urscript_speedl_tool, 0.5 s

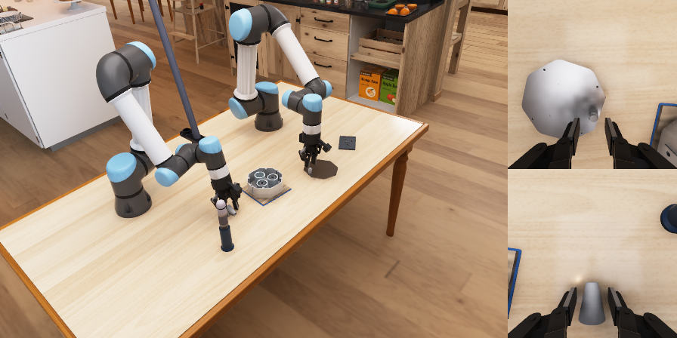R -172 1063 1251, 18 97 -17, -69 0 -73, 44. L 165 1026 1485, -3 100 -2, -72 -4 -69, 36. Camera 1093, -4 58 82, 100 8 0

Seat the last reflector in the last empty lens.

speedl(in_tool([0.023, 0.001, 0.002, 0.00, -0.70, 0.00]), a=5) # right
rq_move(123) # right
speedl(in_tool([0.000, 0.000, 0.000, 0.00, 0.00, 0.00]), a=5) # left
rq_move(148) # left
